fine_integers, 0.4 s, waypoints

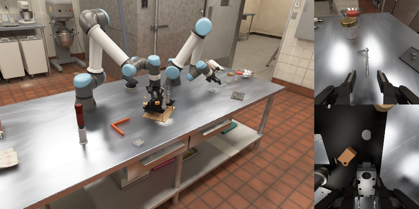R 364 -26 102, -8 15 -99, -87 -50 -1, 34. L 364 670 63, 14 76 -64, 98 -19 0, 49. Camera 1461 -911 775, -68 56 -46, 62 79 4
36365,-2618,10249,-26341,15235,2194,3355,36392,66965,6290,-18775,-15537,-8771,4873

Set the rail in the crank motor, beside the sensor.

36365,-2618,10049,-26435,15297,2317,4855,36429,66915,6317,-18778,-15536,-8773,4872
